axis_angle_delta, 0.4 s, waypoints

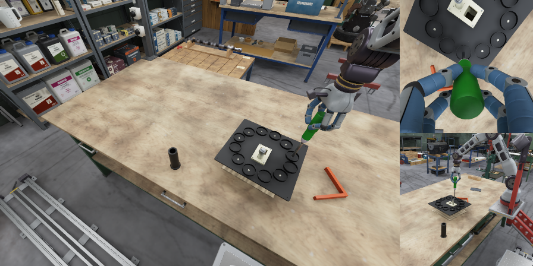R 793 85 278, 3 3 -100, 88 48 4, 9, tips 20 -12 143, 18 13 144, -18 8 143, -18 -11 143. Base. Head 29 48. Camera 248 229 684, 58 33 -74, 49 -87 0

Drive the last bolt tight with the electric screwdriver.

position: 0.3 0.1 0.1; gripper: 0.0; thumb: -0.2 2.2 -1.3; index: 0.0 -3.6 -2.3; middle: 0.0 -3.1 -2.1; ring: 0.0 3.2 -2.2
base: 0.0 0.0 0.0
head: -0.1 0.0
